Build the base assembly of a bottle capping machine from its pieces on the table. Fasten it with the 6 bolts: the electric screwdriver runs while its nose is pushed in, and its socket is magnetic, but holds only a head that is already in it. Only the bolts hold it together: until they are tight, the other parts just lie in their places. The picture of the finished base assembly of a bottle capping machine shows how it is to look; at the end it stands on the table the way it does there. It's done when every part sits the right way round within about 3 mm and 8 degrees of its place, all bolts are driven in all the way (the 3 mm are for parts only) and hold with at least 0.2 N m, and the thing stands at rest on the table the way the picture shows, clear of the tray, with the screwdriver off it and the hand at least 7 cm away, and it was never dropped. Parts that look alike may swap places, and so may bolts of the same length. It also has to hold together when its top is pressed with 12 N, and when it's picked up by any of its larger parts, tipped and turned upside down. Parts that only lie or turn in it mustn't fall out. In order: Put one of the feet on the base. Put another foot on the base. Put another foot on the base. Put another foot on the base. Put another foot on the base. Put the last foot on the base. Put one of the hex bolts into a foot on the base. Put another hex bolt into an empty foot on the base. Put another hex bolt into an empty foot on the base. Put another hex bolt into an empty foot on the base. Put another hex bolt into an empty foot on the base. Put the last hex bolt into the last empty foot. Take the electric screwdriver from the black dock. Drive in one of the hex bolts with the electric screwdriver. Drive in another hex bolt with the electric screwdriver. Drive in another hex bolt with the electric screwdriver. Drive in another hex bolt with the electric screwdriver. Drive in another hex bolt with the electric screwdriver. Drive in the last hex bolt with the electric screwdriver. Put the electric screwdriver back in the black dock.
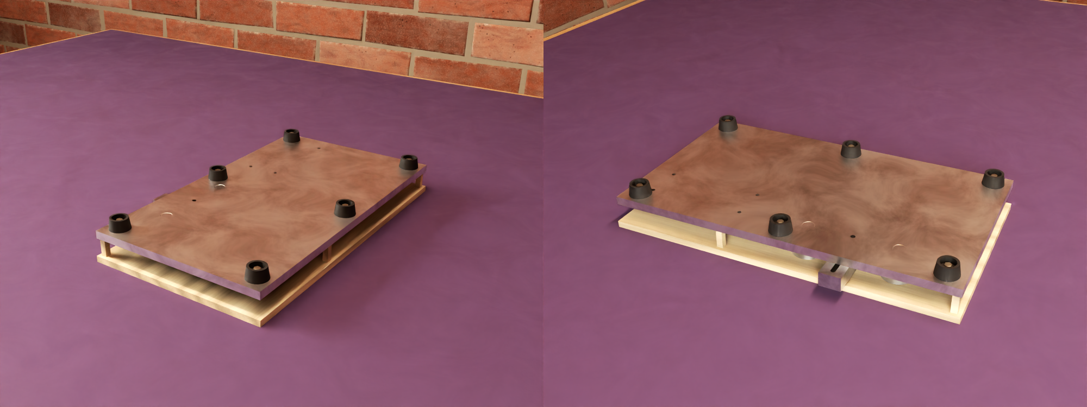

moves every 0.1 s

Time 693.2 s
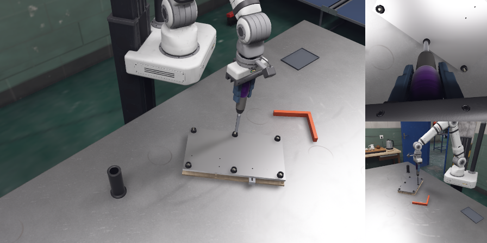C546 R550677448492600500418493443034e514568518

R504497498500481500500
R503498498500481499500
R503498498500481499500
R502499498500486500500
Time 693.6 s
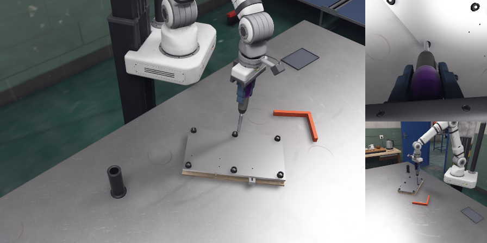C546 R551676448493600498436494424034e515568517

hold
hold
hold
hold
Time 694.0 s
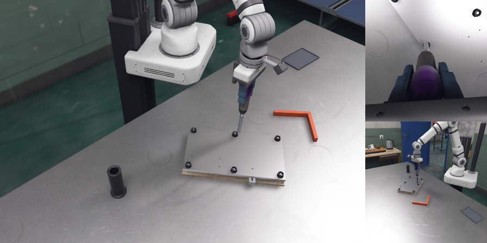C546 R551677448492600498440494420034e515568517

hold
hold
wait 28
R499499501
R496500503499499499500
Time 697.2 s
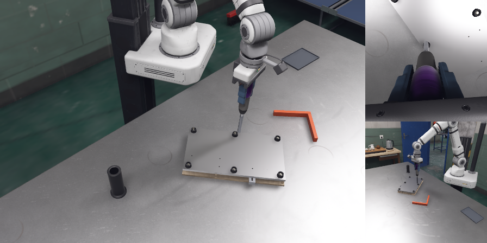C546 R551677448492600498440494420034e515568517

R491500505499499496500
R488501506498500495500
R489501505498500496500
R492502504499500497500
